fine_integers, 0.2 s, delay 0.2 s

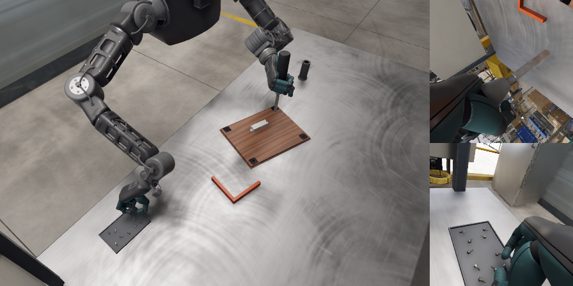R 413 -645 33, 18 -18 -97, -71 -71 0, 7, tips 18 31 107, 18 63 108, 6 44 74, -10 40 66. L 601 -56 322, 94 30 -18, -25 94 25, 0, tips 36 -61 105, 20 -36 73, 5 -36 72, -9 -31 69. Base. Camera 936 -801 962, -45 47 -76, 72 69 0
41293,-64511,3303,27943,-11599,3561,726,1760,3101,10675,1772,6274,10787,618,4380,7423,-999,4012,6601,60083,-5557,32245,-456,17728,4069,0,3557,-6149,10453,1961,-3553,7344,538,-3556,7243,-911,-3139,6878,0,0,0

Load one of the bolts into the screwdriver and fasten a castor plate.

43496,-64642,1832,27665,-12025,3655,711,1765,3082,10678,1749,6269,10809,638,4370,7375,-1001,4009,6583,60117,-5567,32312,-454,17807,4049,0,3382,-7272,9689,2160,-4176,5167,555,-4265,5058,-917,-4196,4625,-2,0,0
